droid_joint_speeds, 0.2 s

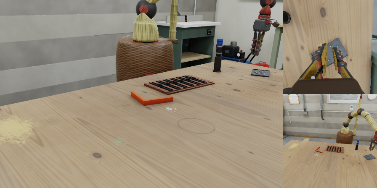R joints -65 31 26 71 1 57 -141, 305 602 119, -5 -6 -100, -43 90 -4, 15. Torso joints 165. Base. Camera 1772 -334 389, -93 17 -32, 17 98 2

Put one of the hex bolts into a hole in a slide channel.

[0.19, 0.28, 0.03, -0.15, -0.02, -0.06, -0.15, 0.88, 0.000, 0.000, 0.000, 0.00]
